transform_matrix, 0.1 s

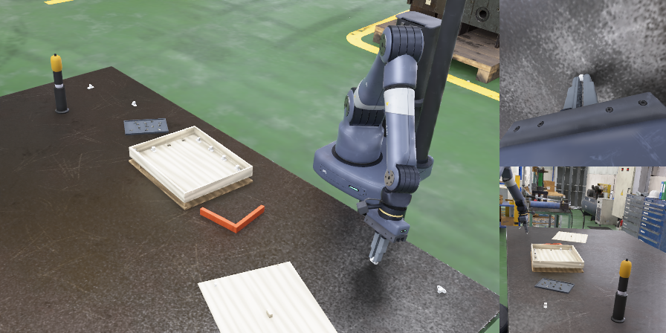R 394 333 27, 23 2 -97, -21 -98 -7, 6. Base. Camera 1514 964 1062, -60 -60 -54, -73 68 5
matrix: 0.950 -0.209 0.234 0.394 -0.218 -0.976 0.016 0.333 0.225 -0.066 -0.972 0.027; gripper: 0.006
base: 0.000 0.000 0.000

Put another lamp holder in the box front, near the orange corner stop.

matrix: 0.939 -0.048 0.342 0.392 -0.051 -0.999 -0.002 0.333 0.341 -0.016 -0.940 0.025; gripper: 0.004
